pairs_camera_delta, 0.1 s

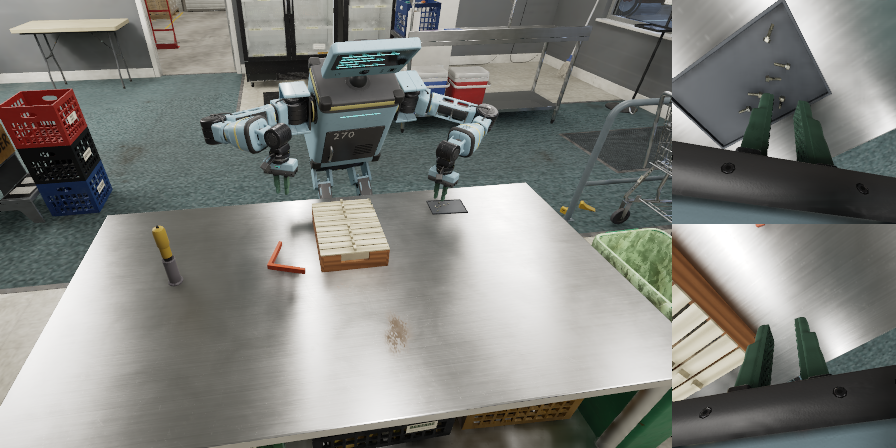R -193 -122 1407, -1 81 59, -97 -15 18, 22. L 432 -115 1630, 0 80 60, -76 -39 51, 21. Base. Camera 1681, 0 -80 -60

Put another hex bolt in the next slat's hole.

R: position x=+0 y=+0 z=+0 | L: position x=+0 y=+2 z=+1 grip=-3 | base forward=+0 left=+0 turn_left=+0.0
